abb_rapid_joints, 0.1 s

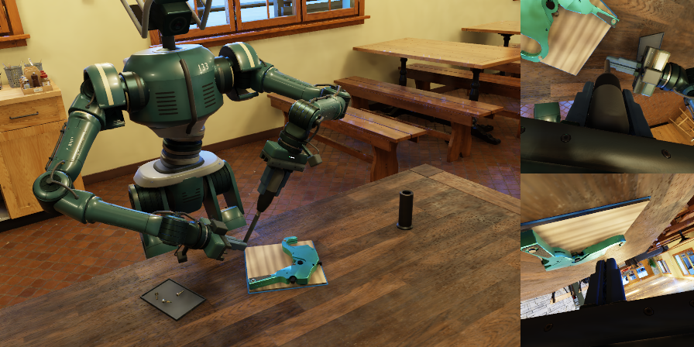R joints 50 38 -81 89 -63 42 -62, 421 -15 90, -7 83 -55, -98 5 21, 1. L joints 70 33 -68 93 97 -86 56, 453 66 238, -19 -42 -89, 5 -91 42, 36. Torso joints 442. Base. Camera 1383 -444 740, -81 43 -39, 49 87 -7
T_ROB_R: MoveAbsJ [50.3,38.1,-80.7,88.8,-63.3,41.8,-62.2], vmax, fine, tool0;
T_ROB_R: g_MoveTo 1.4;
T_ROB_L: MoveAbsJ [69.8,33.4,-67.8,92.8,97.3,-86.4,56.5], vmax, fine, tool0;
T_ROB_L: g_MoveTo 35.6;
Set_torso [441.9];
Set_base [0.0,0.0,0.0];

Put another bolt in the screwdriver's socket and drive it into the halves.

T_ROB_R: MoveAbsJ [50.2,38.2,-80.6,88.8,-63.2,41.7,-62.2], vmax, fine, tool0;
T_ROB_R: g_MoveTo 0.0;
T_ROB_L: MoveAbsJ [69.9,33.3,-67.8,92.6,97.6,-86.7,56.4], vmax, fine, tool0;
T_ROB_L: g_MoveTo 0.4;
